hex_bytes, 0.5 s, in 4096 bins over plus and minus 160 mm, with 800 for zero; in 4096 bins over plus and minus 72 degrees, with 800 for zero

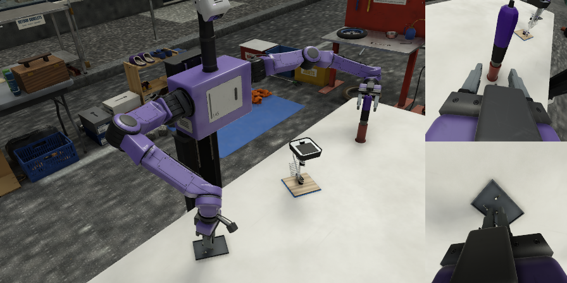R -94 901 762, -9 99 5, 41 0 91, 11. L 653 796 1407, -38 41 -83, -91 0 41, 60. Base. Camera 1700, -5 55 83, 100 9 0

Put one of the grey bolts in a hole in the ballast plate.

8127F289C800800800E1C8008008008008008005BA800800800
